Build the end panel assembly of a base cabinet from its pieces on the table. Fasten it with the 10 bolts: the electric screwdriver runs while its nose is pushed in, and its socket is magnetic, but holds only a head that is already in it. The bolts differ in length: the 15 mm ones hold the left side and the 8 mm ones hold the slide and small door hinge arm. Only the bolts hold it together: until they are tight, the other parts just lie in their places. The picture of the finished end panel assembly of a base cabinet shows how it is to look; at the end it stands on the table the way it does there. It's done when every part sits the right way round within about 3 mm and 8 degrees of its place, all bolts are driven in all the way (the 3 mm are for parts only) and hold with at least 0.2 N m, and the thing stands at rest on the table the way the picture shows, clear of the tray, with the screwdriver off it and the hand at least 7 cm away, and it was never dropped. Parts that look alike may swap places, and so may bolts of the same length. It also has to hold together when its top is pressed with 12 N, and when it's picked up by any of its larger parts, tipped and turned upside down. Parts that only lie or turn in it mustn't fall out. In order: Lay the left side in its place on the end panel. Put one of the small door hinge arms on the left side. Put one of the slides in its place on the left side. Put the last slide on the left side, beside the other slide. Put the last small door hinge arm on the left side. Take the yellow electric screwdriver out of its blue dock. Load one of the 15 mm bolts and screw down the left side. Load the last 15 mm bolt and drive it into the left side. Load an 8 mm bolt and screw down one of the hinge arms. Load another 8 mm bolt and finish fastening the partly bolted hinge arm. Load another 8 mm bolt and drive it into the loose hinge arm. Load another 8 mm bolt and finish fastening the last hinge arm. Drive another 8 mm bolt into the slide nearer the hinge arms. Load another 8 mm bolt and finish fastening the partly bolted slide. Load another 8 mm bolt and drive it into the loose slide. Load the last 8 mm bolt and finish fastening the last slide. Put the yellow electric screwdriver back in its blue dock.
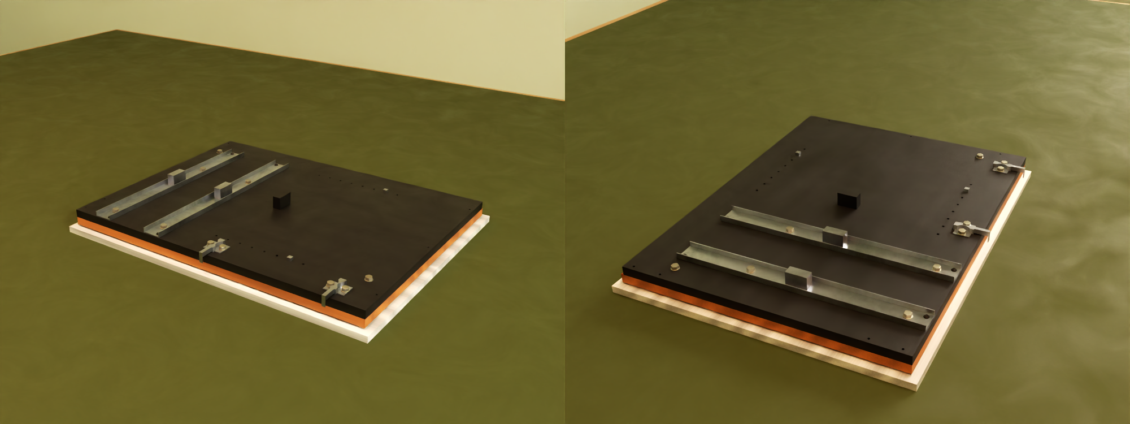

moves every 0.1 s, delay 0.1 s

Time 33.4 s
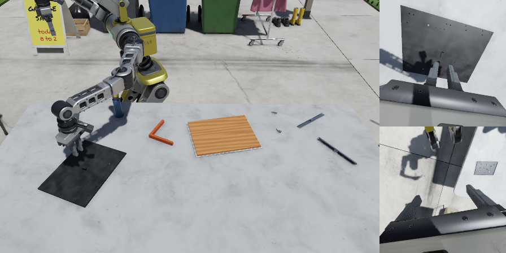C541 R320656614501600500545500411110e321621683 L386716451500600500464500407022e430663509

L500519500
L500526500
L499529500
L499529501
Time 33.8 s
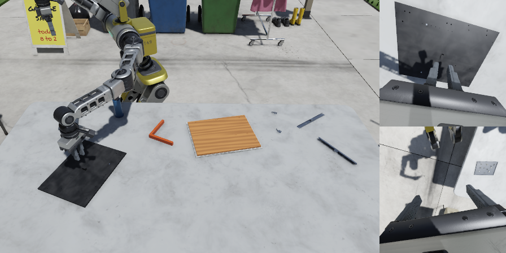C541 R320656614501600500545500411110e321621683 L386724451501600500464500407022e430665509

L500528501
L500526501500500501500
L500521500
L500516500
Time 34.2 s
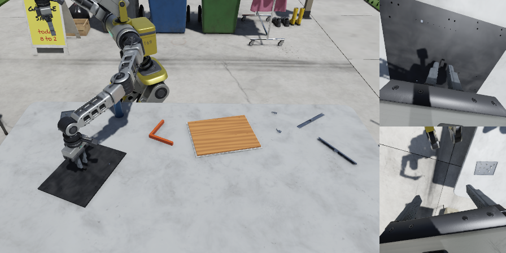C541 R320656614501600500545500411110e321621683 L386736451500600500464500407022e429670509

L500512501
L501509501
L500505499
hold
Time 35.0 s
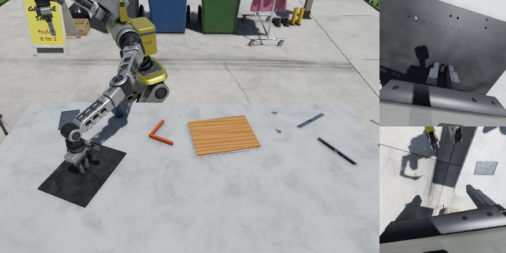C541 R320656614501600500545500411110e321621683 L386743451500600500464500407008e427673509

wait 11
L500499500
L500498500
L500494500
L500486500
L500476500
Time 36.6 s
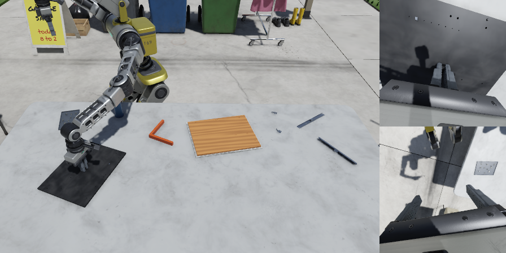C541 R320656614501600500545500411110e321621683 L386742451500600500464500407008e428672509

L501467499e505484499
Re501502500 L501467500
L500478500e502491499
Re501503499 L500489500
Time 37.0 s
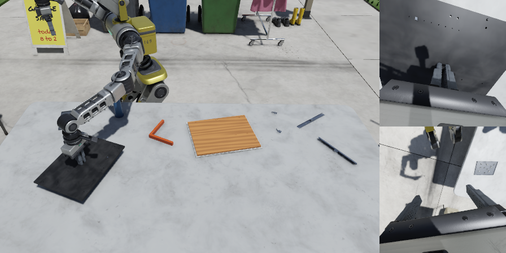C541 R320656614501600500545500411110e321621683 L386729451499600500464500407008e430667509

Le499495500
Re501503499
Le499497500
Re501503499
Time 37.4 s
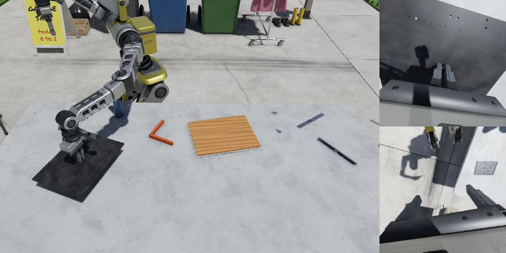C541 R320656614501600500545500411110e321621683 L386727451499600500464500407008e430667509

Le499496500
Re501503499
Le499497500
Re501504499
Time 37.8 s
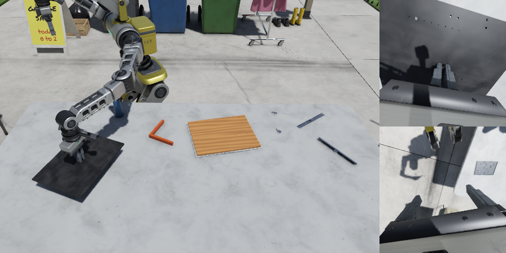C541 R320656614501600500545500411110e321621683 L386727451499600500464500407008e430666509

Le499496500
Re502503499
Le499496500
Re501504499
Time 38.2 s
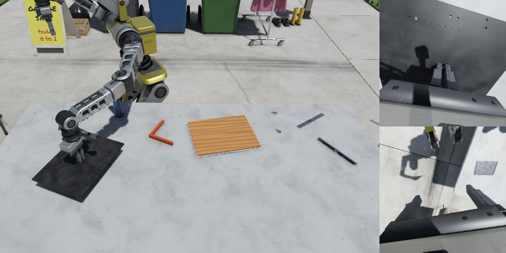C541 R320656614501600500545500411110e321621683 L386727451499600500464500407008e430666509

Le499497500
Re501504499
Le499496500
Re502503499
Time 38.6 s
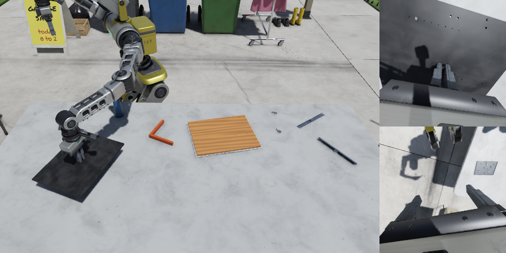C541 R320656614501600500545500411110e321621683 L386727451499600500464500407008e430667509

Le499496500
Re501504499
Le499496500
Re502503499
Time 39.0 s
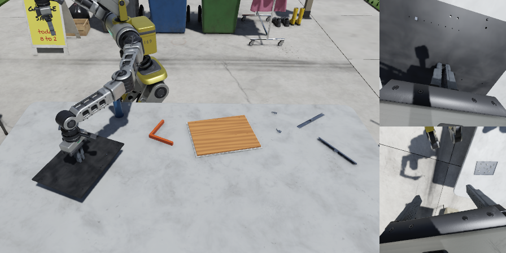C541 R320656614501600500545500411110e321621683 L386728451500600500464500407008e430667509

Le499496500
Re501504499
Le499497500
Re501503499
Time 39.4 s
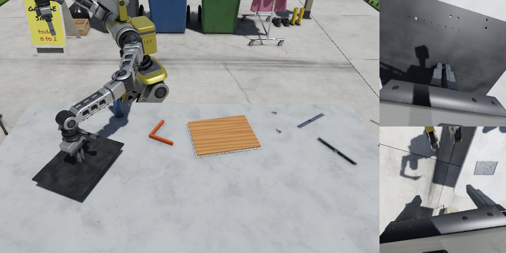C541 R320656614501600500545500411110e321621683 L386728451500600500464500407008e430667509

Le499496500
hold
hold
hold
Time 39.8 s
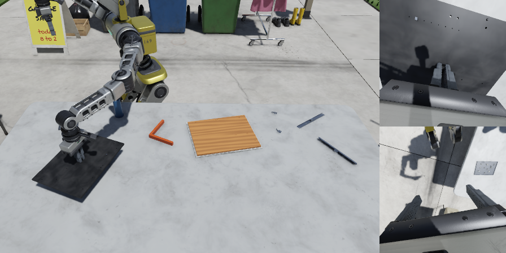C541 R320655614501600500545500411110e320620683 L386727451499600500464500407008e430666509

hold
hold
hold
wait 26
R500500502 L497499501500501500500 B496500493
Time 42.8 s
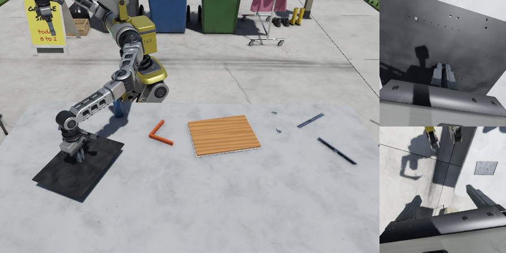C541 R320656614501600500545500411110e320620683 L386727451500600500464500407008e430666509

R499500507500502500500 L488499502500502500500 B489500480
R497499515500504500500 L475497506500504500500 B481501465
R497499521500505500500 L465497510499506499500 B474501452
R498500522500506500500 L463498512499506500500 B469501441
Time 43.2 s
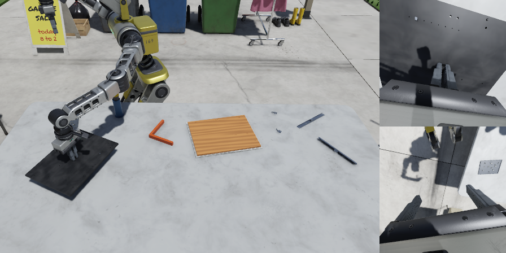C541 R323656624501600500537500407110e327620693 L374727456499600501456500410008e422666511

R499500520500505500500 L468498513499505500500 B465502434
R500499516500504500500 L476498512500504500500 B463503431
R502499509500503500500 L485499509500503500500 B462503430
R501500504 L493499504 B464502433
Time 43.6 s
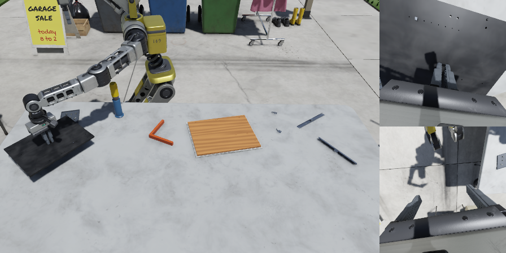C541 R339656660501600500507500400110e364622729 L337727485500600500430500428008e396667527

R500500500 L501498499 B468502440
R498500494500498500500 L510499492500498500500 B474501449
R497500487500496500500 L517500484500496500500 B480501461
R495500483501495500500 L522500479500495500500 B487500476
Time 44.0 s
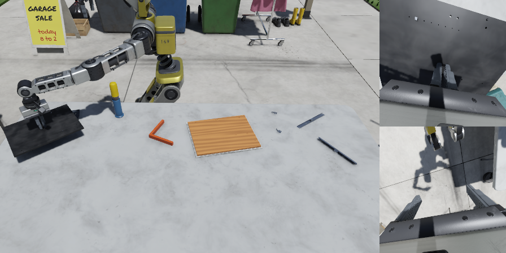C541 R354656677501600499492499400110e385622738 L326727504500600500420500440008e392667534

R494500480501495500500e492494482 L527500475500495500500 B494500491
R493501478500494500500 L531500473500494500500 B496500503
R494500479500494500500 L530499475500494500500 B490500513
R497500482500495500500 L528498478500495500500 B481500522
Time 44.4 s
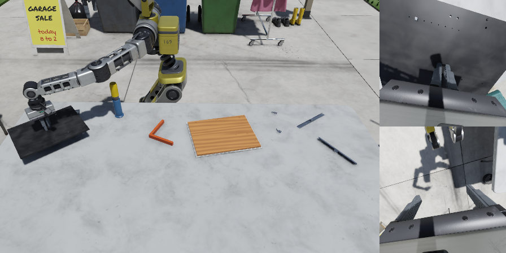C541 R357656673501600500496500400110e389620734 L335727498500600500423500437008e402666528

R499499484500495501500 L526498482501495500500 B472499530
R499499485499496501500 L524499484501496500500 B464499538
R499499486499496500500 L522498487500496500500 B458498546
R500500487500496500500 L522498487500496500500 B452498554
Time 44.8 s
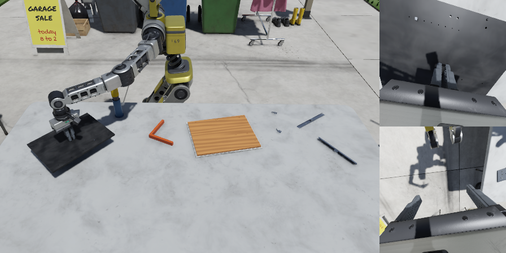C541 R368656654501600500514499401110e392620717 L379727479500600500436500423008e445665519

R501500488500497500500 L521498489500497500500 B446497560
R501500489500497501500 L520498491500497500500 B442496565
R502499491500497501500 L517498494500497500500 B438496569
R502500492 L514498496500498500500 B435496573
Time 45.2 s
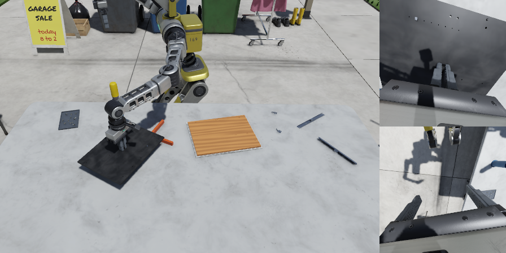C541 R389656636501600500535500406110e401620705 L437727467500600500453500412008e487665519

R503500493500499500500e503497493 L513499497499498500500 B432495575
R502499495499498500500 L511498498 B431495577
R501499497 L508497500500499499500 B430495578
L504498500 B431495578
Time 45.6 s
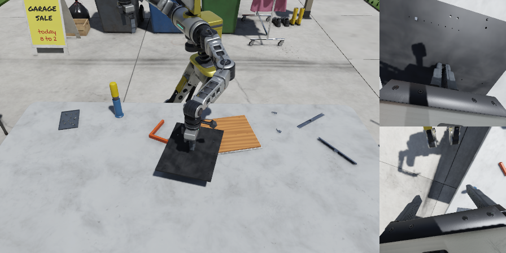C541 R424656622501600500558500418110e420619691 L514727471500600500478500403008e549665534

B432495576
R499500503 L497498501 B435495573
R497500504500501500500 L493498500500501500500 B438496570
R496500505 L489498499 B442497565
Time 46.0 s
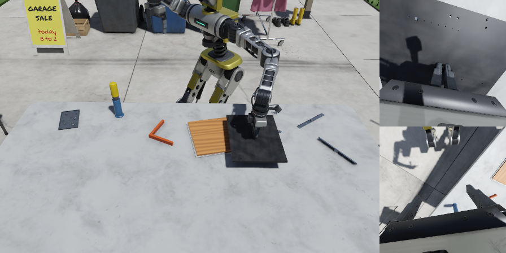C541 R461656618501600500575500434110e441619685 L584727493500600500502500400008e602665562

R495501505500502500500 L488499498500502500500 B446497560
R494500507500502500500 L485499497 B452497553
R491500508500503500500 L482498495500502499500 B459498546
R490500507500503500500 L480498493500503499500 B466499539
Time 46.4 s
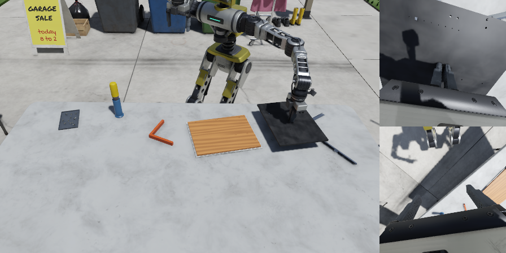C541 R489656624500600500585500447110e456619686 L630727520500600500518500402008e637665592

R490501507500503500500 L480499492500504500500 B472500531
R490500508500503500500 L479499492500504500500 B480500522
R489500509500504499500 L476499491500504500500 B488500513
R488501509500504499500 L474499490500504500500 B497500506
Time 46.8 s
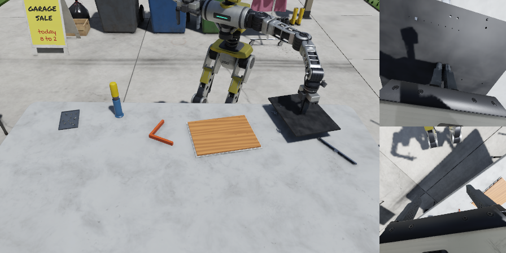C541 R499655632500600500588500452110e462620691 L646727535500600500522500402008e649666607

R491501508500503500500 L479499491 B506500507
R496500502 L493499496 B516500517
R503500495501498500500 L510500504500499500500 B526501529
R510501491501496500500 L522500510500497500500 B536501539
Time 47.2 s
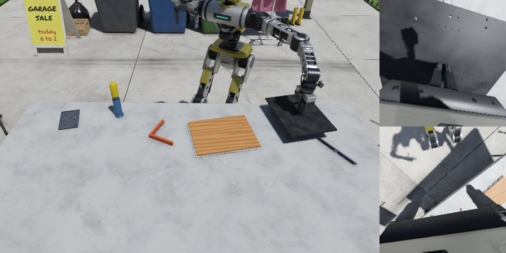C541 R497656630500600500587499451110e458620688 L642727532500600500522500402008e647666604

R512501490500496500500 L525500513500495500500 B545502548
R510500491500496500500e510496492 L523499514500495500500 B552503556
R510500492500496500500 L521500514500496500500 B558503563
R510500494500496500500 L517500514501497500500 B562504568
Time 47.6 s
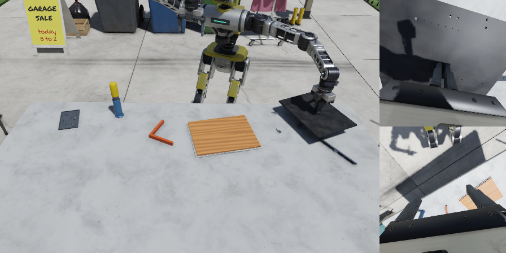C541 R504656601500600501595500469110e458620652 L667727534500600499541499409008e658666606

R507500496 L512499512501498500500 B565504571
R505500498500498500500 L508499508500498500500 B566505572
R503500499 L505499505 B566505571
R501500500 B563504568
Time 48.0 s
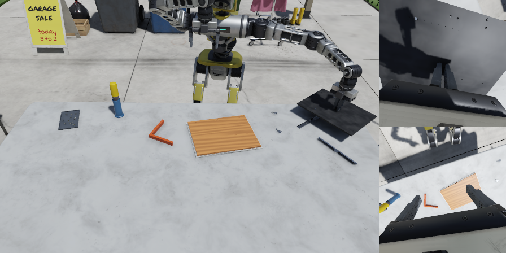C541 R520656564500600501600500495110e463619603 L694727540500600500563500422008e668665608

R499500501500501500500 L498499498 B559503564
R496500502 L495498493500501500500 B554503559
R494500502500502500500 L494498489500502500500 B547503551
R491500501500503500500 L492499485500503500500 B539502542
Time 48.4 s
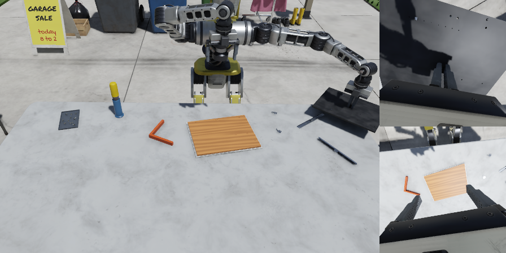C541 R539656531500600501599500516110e476620554 L714727544500600500578500437008e675665604

R488499502499504500500 L490498480500504500500 B529501532
R486499502499504500500 L488497476500504499500 B519500522
R484499502500504500500 L487498474500504499500 B509500510
R483499502500505499500 L487498474500505500500e494498478
